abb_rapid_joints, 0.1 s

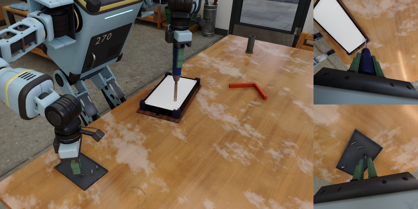R joints 110 77 -96 90 -92 75 -32, 466 -534 38, 0 0 -100, 71 -71 0, 12. L joints 131 -9 -88 56 100 -96 -62, 538 -100 246, 0 -3 -100, 79 -61 1, 30. Torso joints 375. Base. Camera 1008 -854 645, -50 67 -55, 80 60 0
T_ROB_R: MoveAbsJ [109.8,77.3,-95.6,89.6,-92.0,75.1,-32.1], vmax, fine, tool0;
T_ROB_R: g_MoveTo 12.0;
T_ROB_L: MoveAbsJ [131.1,-8.9,-87.8,56.3,100.2,-95.6,-61.7], vmax, fine, tool0;
T_ROB_L: g_MoveTo 29.7;
Set_torso [375.2];
Set_base [0.0,0.0,0.0];

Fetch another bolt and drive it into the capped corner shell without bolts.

T_ROB_R: MoveAbsJ [108.3,76.7,-96.0,88.8,-92.3,73.1,-32.2], vmax, fine, tool0;
T_ROB_L: MoveAbsJ [131.2,-8.8,-87.8,56.3,100.3,-95.7,-61.6], vmax, fine, tool0;
T_ROB_L: g_MoveTo 0.0;
Set_base [0.0,0.2,0.0];
